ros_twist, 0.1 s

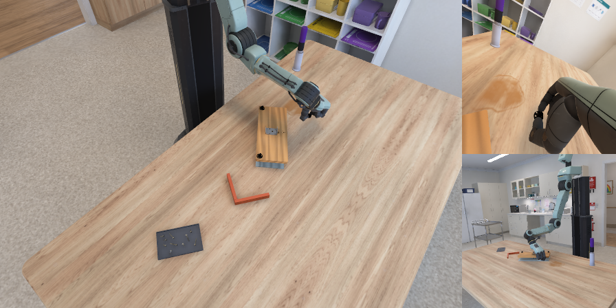R 506 243 52, -14 0 -99, -12 99 2, 7, tips 22 37 129, 24 73 131, 8 53 82, -13 49 73. Base. Camera 1158 -508 945, -55 30 -78, 48 88 0

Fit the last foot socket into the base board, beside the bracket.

twist: {linear: {x: 0.070, y: -0.175, z: 0.034}, angular: {x: 0.02, y: -0.01, z: 0.59}}
gripper: {position: 0.003}
thumb: {thumb_x: 0.000, thumb_y: 0.000, thumb_z: 0.000}
index: {index_x: 0.000, index_y: 0.000, index_z: 0.000}
middle: {middle_x: 0.000, middle_y: 0.000, middle_z: 0.000}
ring: {ring_x: 0.000, ring_y: 0.000, ring_z: 0.000}
cmd_vel: {linear: {x: 0.000, y: 0.000}, angular: {z: 0.00}}
